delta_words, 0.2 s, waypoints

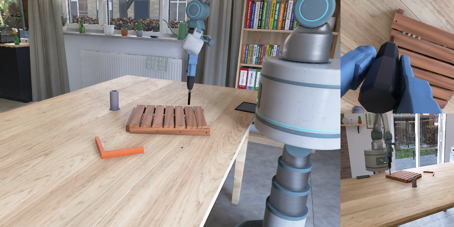R 96 216 1193, -5 100 -1, 3 0 -100, 29. Base. Camera 405, 1 32 95, 100 -3 0

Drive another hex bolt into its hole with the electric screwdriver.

R down 4 near 1 tipaway 0 close 29 B500500500
